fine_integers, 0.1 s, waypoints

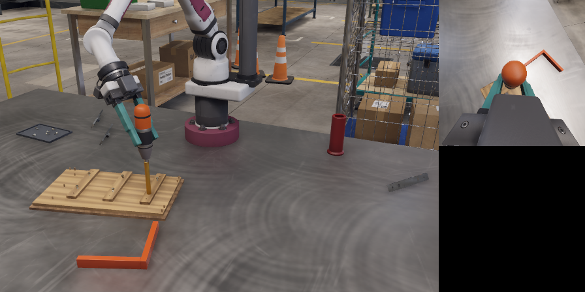R 418 42 927, 21 58 -79, 94 -34 0, 35. Camera 1176 582 1318, -82 -39 -41, -42 91 -1
41800,4194,92709,-21836,-15224,-7449,3471

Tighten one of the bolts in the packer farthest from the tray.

41824,4242,92458,-21834,-15263,-7498,0
